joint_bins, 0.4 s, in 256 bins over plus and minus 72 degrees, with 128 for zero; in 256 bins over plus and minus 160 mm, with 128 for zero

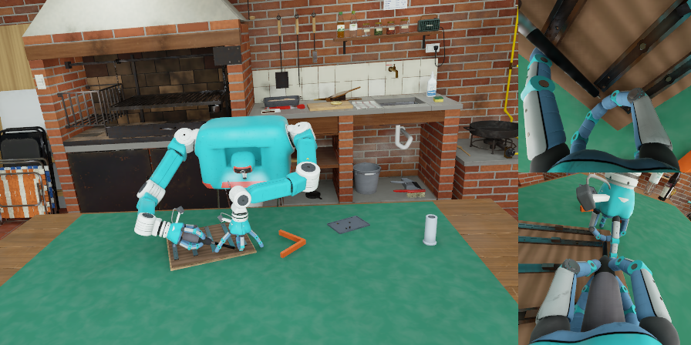R joints 51 29 -31 59 113 -79 38, 541 -101 827, -14 91 -38, 88 -6 -48, 22, tips 0 -17 123, 16 0 123, 0 19 122, -19 0 123. L joints 74 21 -65 72 -108 84 -96, 519 38 774, 3 -9 -100, -93 -38 1, 0, tips 0 5 111, 87 0 115, 0 -4 110, -86 0 116. Torso joints 361. Base. Camera 1813 335 1543, -93 -14 -33, -13 99 -7

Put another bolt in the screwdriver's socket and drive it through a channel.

128 129 129 128 128 128 127 15 128 129 128 128 128 128 128 128 128 128 128 127 128 128 128 128 128 128 128 0 128 127 127 128 128 128 128 127 129 128 128 128 128 128 128 128
